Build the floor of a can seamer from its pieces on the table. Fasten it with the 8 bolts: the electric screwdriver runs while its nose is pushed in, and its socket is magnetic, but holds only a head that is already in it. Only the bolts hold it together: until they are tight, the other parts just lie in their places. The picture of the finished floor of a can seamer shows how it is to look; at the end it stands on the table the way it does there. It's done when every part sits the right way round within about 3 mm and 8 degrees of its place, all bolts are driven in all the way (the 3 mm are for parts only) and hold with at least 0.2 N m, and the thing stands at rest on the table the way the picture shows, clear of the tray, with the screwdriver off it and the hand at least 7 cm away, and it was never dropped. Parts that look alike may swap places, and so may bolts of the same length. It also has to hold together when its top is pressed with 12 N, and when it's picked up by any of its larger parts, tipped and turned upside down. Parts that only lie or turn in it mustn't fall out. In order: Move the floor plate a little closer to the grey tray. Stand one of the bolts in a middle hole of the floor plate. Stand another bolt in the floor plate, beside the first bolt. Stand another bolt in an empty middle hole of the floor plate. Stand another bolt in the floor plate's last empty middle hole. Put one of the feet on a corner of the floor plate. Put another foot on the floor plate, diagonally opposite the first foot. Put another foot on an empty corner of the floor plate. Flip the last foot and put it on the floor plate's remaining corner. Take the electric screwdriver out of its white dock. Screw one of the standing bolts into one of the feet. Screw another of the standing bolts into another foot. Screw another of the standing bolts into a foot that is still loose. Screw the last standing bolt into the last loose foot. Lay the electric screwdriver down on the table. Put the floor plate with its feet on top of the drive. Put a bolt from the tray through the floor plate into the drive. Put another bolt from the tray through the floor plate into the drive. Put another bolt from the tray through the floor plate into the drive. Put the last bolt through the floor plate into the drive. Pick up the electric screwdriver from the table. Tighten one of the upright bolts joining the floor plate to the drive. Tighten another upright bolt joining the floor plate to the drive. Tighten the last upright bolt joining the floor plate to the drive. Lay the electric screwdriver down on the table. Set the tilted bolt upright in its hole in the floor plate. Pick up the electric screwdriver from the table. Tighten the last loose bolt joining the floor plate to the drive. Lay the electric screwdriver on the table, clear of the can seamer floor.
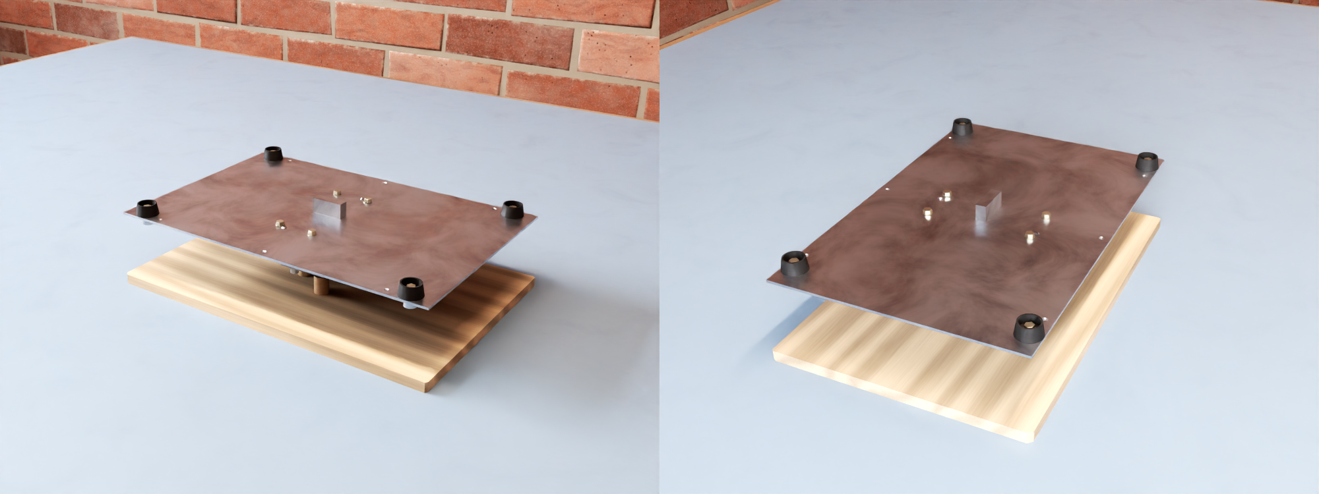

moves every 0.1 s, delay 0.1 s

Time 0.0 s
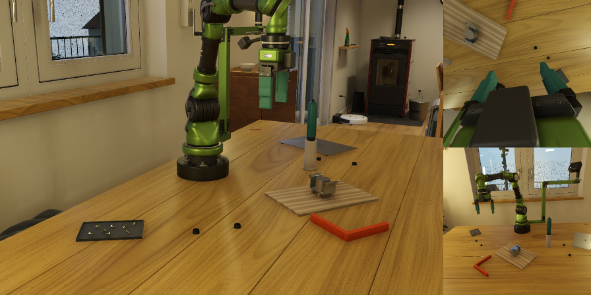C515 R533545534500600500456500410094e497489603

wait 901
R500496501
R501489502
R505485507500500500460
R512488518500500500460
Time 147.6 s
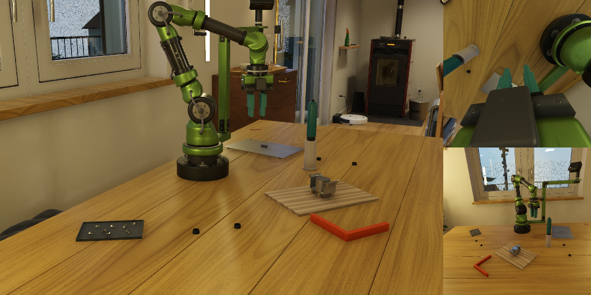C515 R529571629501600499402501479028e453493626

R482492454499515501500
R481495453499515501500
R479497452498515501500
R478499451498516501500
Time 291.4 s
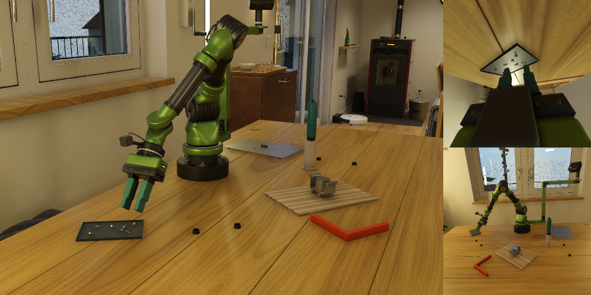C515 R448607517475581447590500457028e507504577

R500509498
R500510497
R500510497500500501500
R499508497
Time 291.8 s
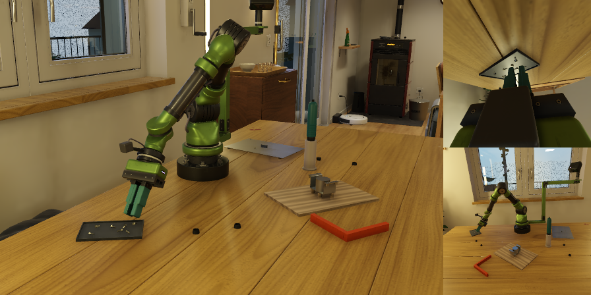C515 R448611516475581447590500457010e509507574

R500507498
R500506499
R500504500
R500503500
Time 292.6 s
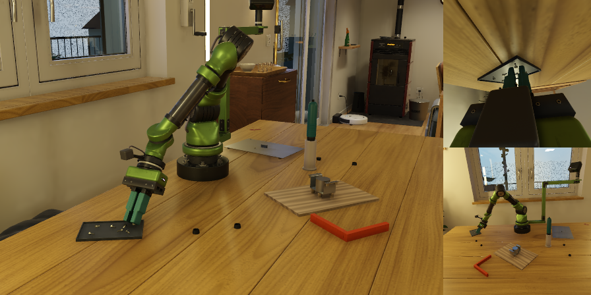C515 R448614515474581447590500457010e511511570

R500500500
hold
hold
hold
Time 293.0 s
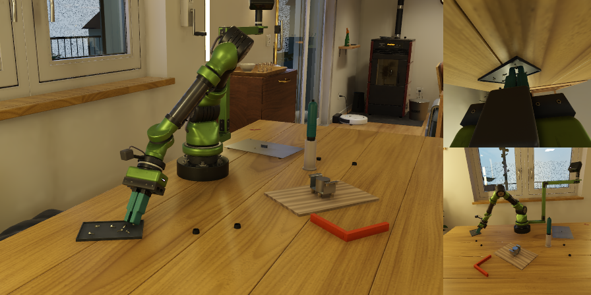C515 R448615515474581447590500456006e511512570

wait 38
R501496501
R504490502
R510485503500501500500
R518482504500503500500
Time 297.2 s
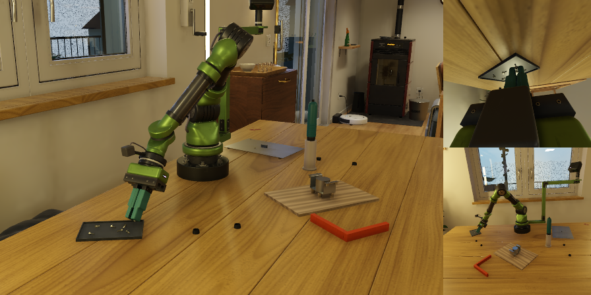C515 R450611515474581447590500456006e511509572

R526480506500506500500
R534481509500509500500
R539485511500510500500
R541491513500510500500
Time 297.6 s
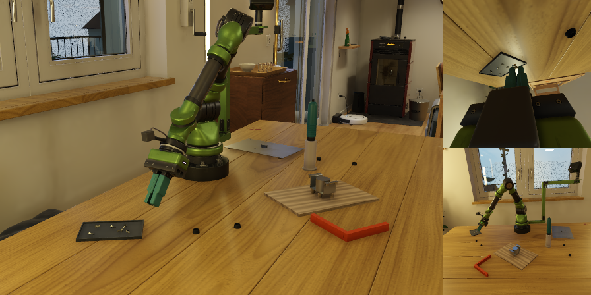C515 R462603519468581450585500447006e512500586

R543496514500510500500
R544500516501511500500
R543501519501511500500
R543501521500510500500
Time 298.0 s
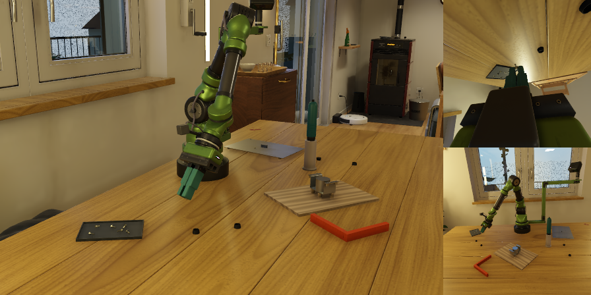C515 R482601526461581456575500434006e514495598

R541504522500510500500
R538508521501510500500
R534512520501510500500
R529515519500509500500
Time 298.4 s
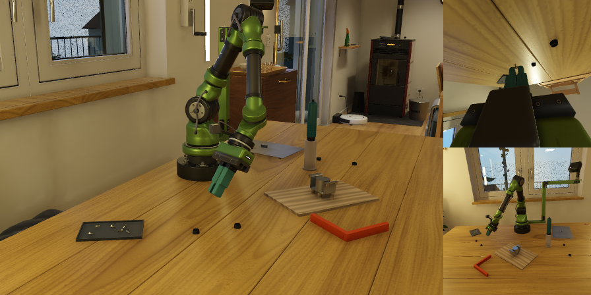C515 R499604535454581463564501423006e520496604

R523516516500506500500
R517516513500504499500
R513514510500503499500
R510511506
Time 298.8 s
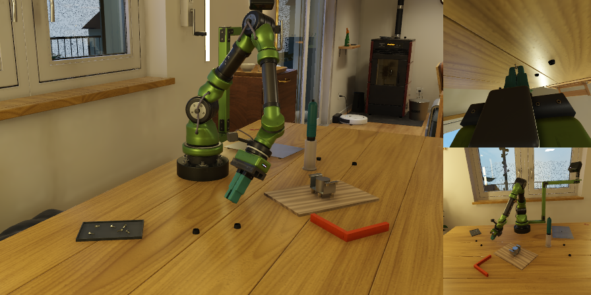C515 R509611542451581467557500418006e528500605

R505508503
hold
R500500500
hold
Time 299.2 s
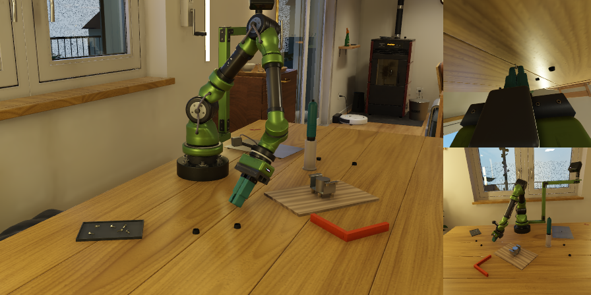C515 R511613543451581467556500417006e531502605

R500500500
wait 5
R500501500
R500504499
R500505499
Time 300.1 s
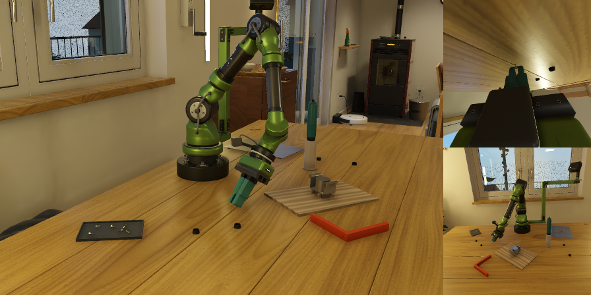C515 R511614543451581467556500417006e531502605

R500504500
hold
hold
R501501500500500500520
hold
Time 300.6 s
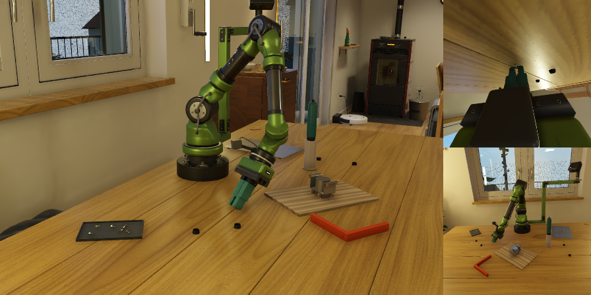C515 R511615543451581467556500417006e532504604

R500500500
hold
hold
hold
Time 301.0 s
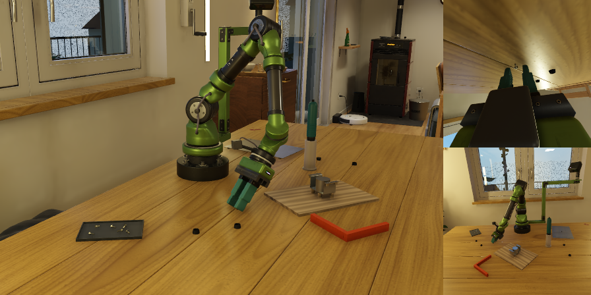C515 R511615543451581467556500417026e532504604

hold
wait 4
Re494497494
hold
hold
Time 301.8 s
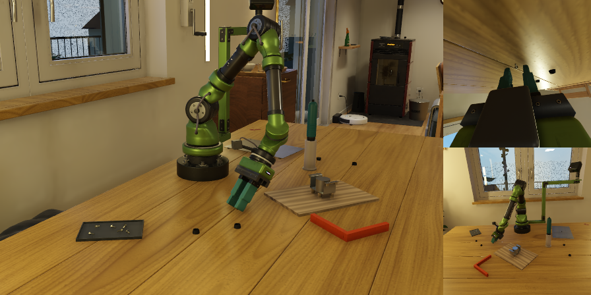C515 R511615543451581467556500417026e531503603

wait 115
R500499500500500500505
R500494500501500499500
R500489501502500498500
R500490501504500494500
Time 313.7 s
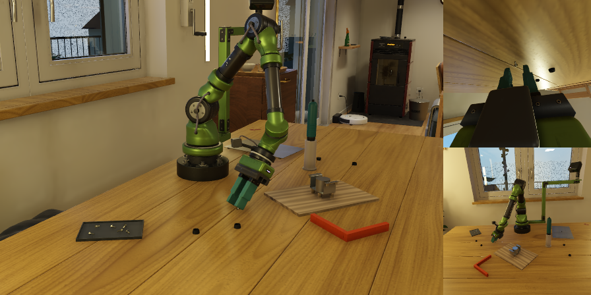C515 R511613543452582468556501417026e529502603

R499494500506501491505
R499495499508501488497
R501494499509500486500
R501494500509499486500
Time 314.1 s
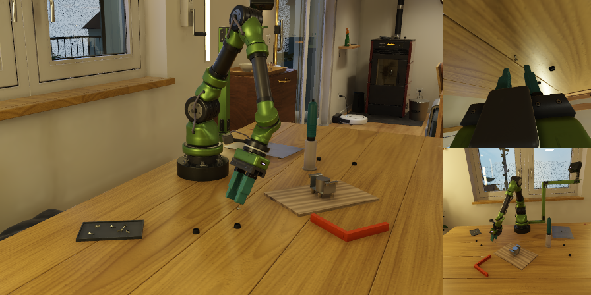C515 R511610543465591477555501417031e518496601

R500494501510500486507
R500495501510500485500
R501496501509500485500
R501496500508500487500
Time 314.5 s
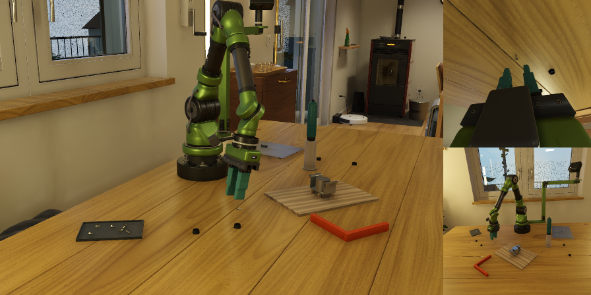C515 R511608544486599491556500417028e505492598

R501497500508500489500
R500499501507499491500
R500501501505499492500
R500504501503500495500
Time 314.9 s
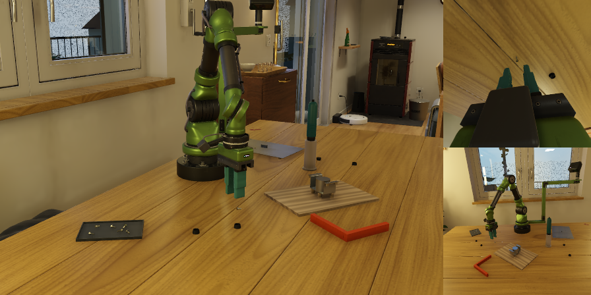C515 R511607544502600502556500417028e499492594

R500507502
R500506501500500499500
hold
R500500500500500500500
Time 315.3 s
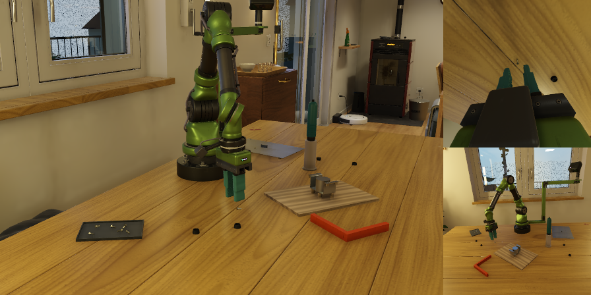C515 R511609544506600504556500417028e498493592

hold
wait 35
R500502500500500500482
R499506499
R499510498500499500500
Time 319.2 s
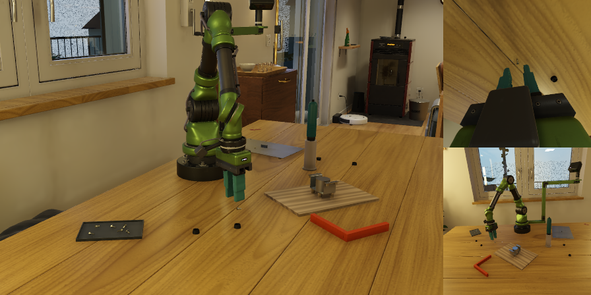C515 R511609544506600504556500417028e498493592

R499511498
R499510498500499500500
R499508498500498500500
R499507498
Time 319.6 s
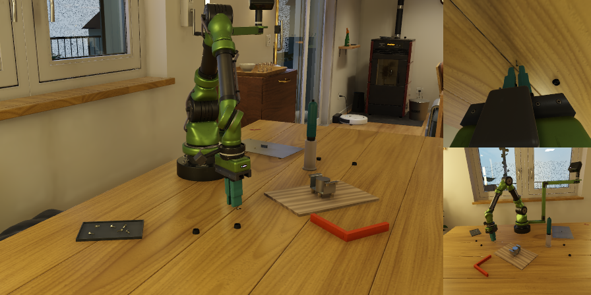C515 R511614543506600504557500418010e499495588

R500506499
R500504500
R500503500
R500502500
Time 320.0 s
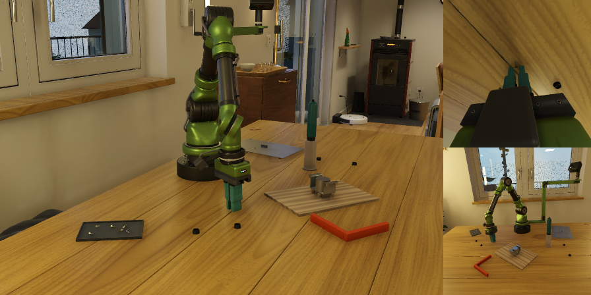C515 R511616543506600504558500419010e499496586

R500501500
R500501500500500500490
hold
hold
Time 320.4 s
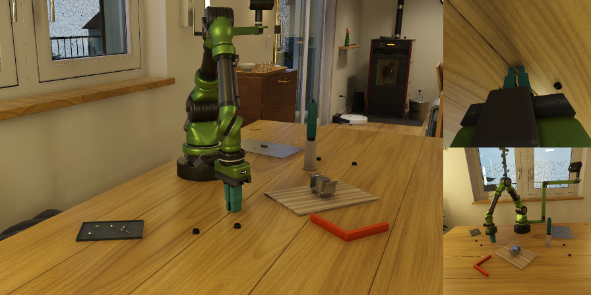C515 R511617543506600504558500419010e499497585

hold
hold
hold
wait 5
Re489500497
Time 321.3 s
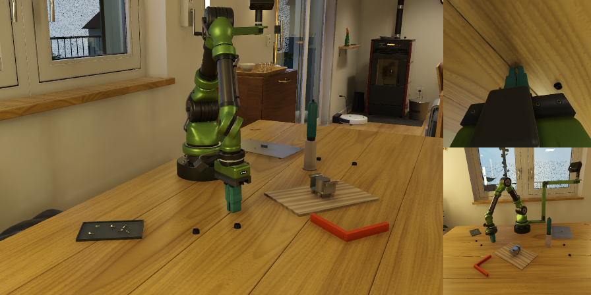C515 R511617543506600504558500419006e499497585

hold
hold
hold
hold
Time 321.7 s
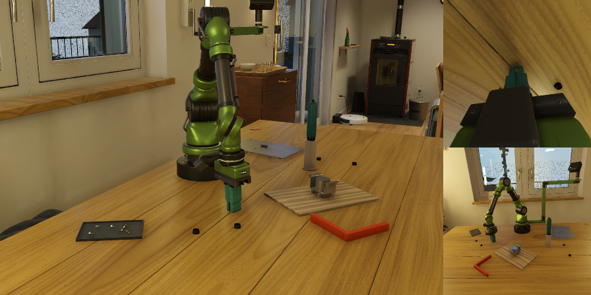C515 R511617543506600504558500419006e497496584

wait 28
R500495500
R501488501
R502480505
R505474512500500501500
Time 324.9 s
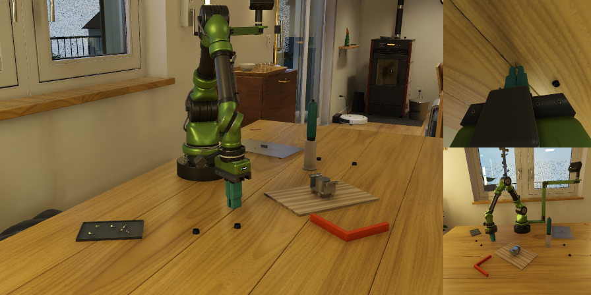C515 R511614543506600504558500419006e496495587

R509470520499501502500
R513467527498501504500
R515466532497502506500
R515467534496502507500
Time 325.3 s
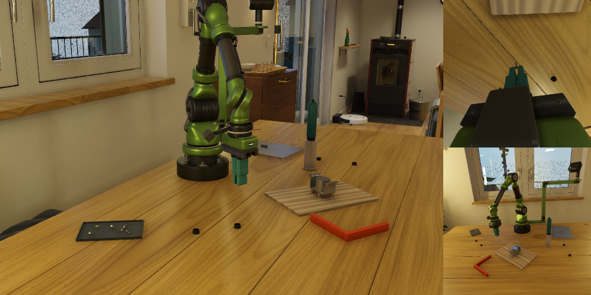C515 R515600553501600501557500418006e494489602

R515469535495502508500
R514471536495502509500
R513472537495502510500
R512473538494502510500
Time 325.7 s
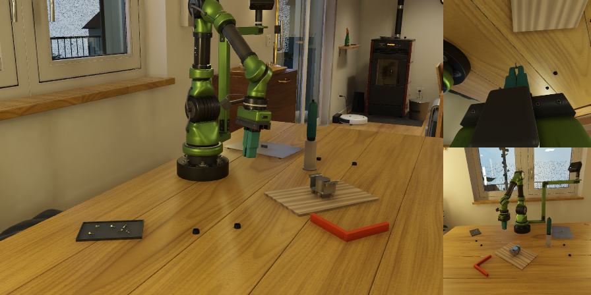C515 R522586569489599493555500416006e487486621

R513475540494502510500
R514477542495503510500
R514478544495503510500
R513480545495502510500
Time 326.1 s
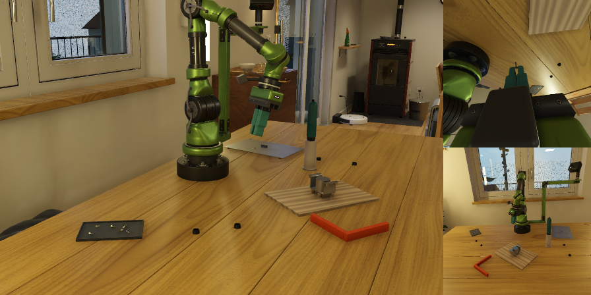C515 R527575587473595484551500414006e482486630

R512483545495502510500
R513487545495502510500
R512492547495502511500
R510496549496503511500
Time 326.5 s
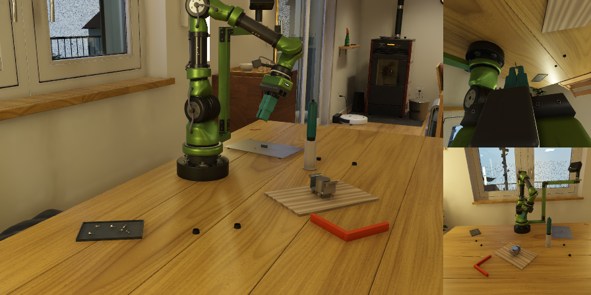C515 R532568607459588476549499413006e484486629

R508501549496503510500
R507507550496502510500
R507511550495502511500
R507513548495502511500
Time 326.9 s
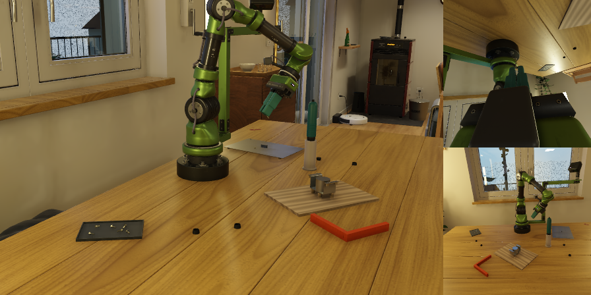C515 R535569628445578471546500411006e500487621

R506517547496503510500e563525494
R504520547496503510500
R503522547496503511500
R504525546496503511500
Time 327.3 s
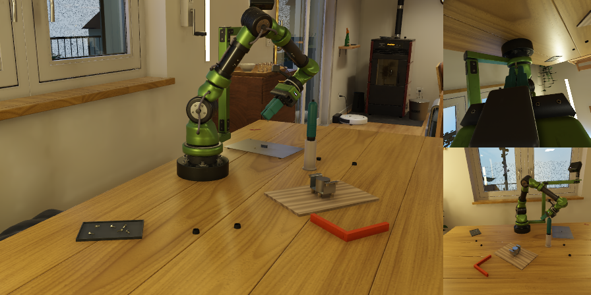C515 R537576649432565467543499410006e527498618

R504527544497503510500
R503528542497503510500
R501529541496502510500
R499530541497502510500
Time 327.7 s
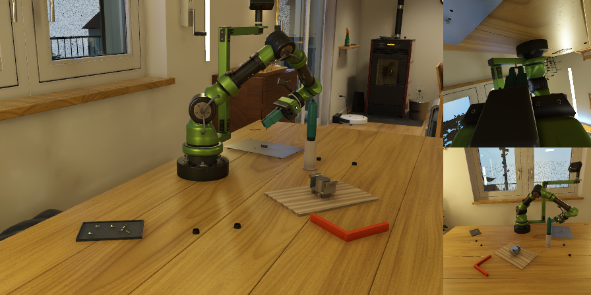C515 R539587668422551465540499408006e546515630

R498529538498503508500
R497527532498503505500
R498526525499502503500
R499524521500501502500
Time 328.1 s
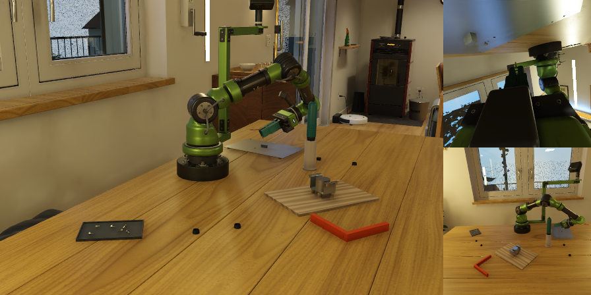C515 R537599683416541465538499407006e554533644

R499520516
R499516510
R500511505
hold
